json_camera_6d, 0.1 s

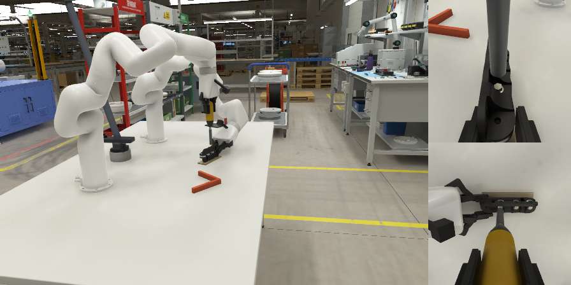R -21 -158 1519, 4 96 27, -56 25 -79, 35. L 11 29 1611, -51 60 -62, -83 -13 55, 30. Camera 507, -4 -96 -27
{"right": {"position": [-0.021, -0.158, 1.519], "rotation": [0.828, 0.119, -0.547, -0.559, 0.251, -0.791], "gripper": 0.035}, "left": {"position": [0.011, 0.029, 1.611], "rotation": [-0.248, -0.793, -0.557, -0.826, -0.127, 0.549], "gripper": 0.030}}

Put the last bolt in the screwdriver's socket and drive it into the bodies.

{"right": {"position": [-0.025, -0.190, 1.513], "rotation": [0.828, 0.120, -0.548, -0.559, 0.249, -0.791], "gripper": 0.000}, "left": {"position": [0.010, 0.028, 1.609], "rotation": [-0.251, -0.790, -0.560, -0.826, -0.126, 0.549], "gripper": 0.044}}
